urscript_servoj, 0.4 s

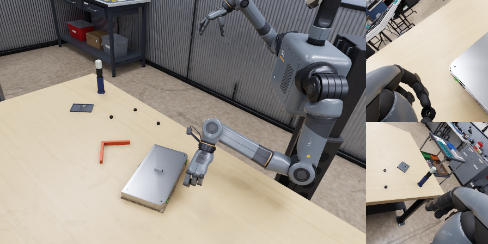R joints -21 65 56 132 82 -94 17, 388 -466 423, 0 0 -100, 100 0 0, 96, tips 17 -13 122, 29 106 123, 6 107 125, -18 107 121. L joints -3 17 -22 112 -24 -102 87, 457 301 86, 1 1 -100, -35 -93 -1, 4, tips 17 -32 107, 25 -61 108, 6 -44 65, -13 -42 58. Torso joints 698. Base. Camera 542 996 848, -3 -82 -57, -100 -3 9
servoj([-0.3689, 1.1324, 0.9734, 2.3069, 1.4272, -1.6446, 0.2894]) # right
rq_move(0) # right
set_thumb([0.017, -0.013, 0.122]) # right
set_index([0.029, 0.106, 0.123]) # right
set_middle([0.006, 0.107, 0.125]) # right
set_ring([-0.018, 0.107, 0.121]) # right
servoj([-0.0604, 0.3022, -0.3788, 1.9500, -0.4150, -1.7761, 1.5104]) # left
rq_move(243) # left
set_thumb([0.017, -0.032, 0.107]) # left
set_index([0.025, -0.061, 0.108]) # left
set_middle([0.006, -0.044, 0.065]) # left
set_ring([-0.013, -0.042, 0.058]) # left
set_torso([0.698])
set_base([0.000, 0.000, 0.0000])

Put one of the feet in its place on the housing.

servoj([-0.3690, 1.1321, 0.9741, 2.3067, 1.4279, -1.6454, 0.2890]) # right
servoj([0.2015, 0.2894, -0.2678, 1.6054, -0.3449, -1.7399, 1.5656]) # left
rq_move(255) # left
set_thumb([0.017, -0.034, 0.106]) # left
set_index([0.025, -0.058, 0.107]) # left
set_middle([0.006, -0.044, 0.066]) # left
set_base([0.000, 0.000, 0.0001])
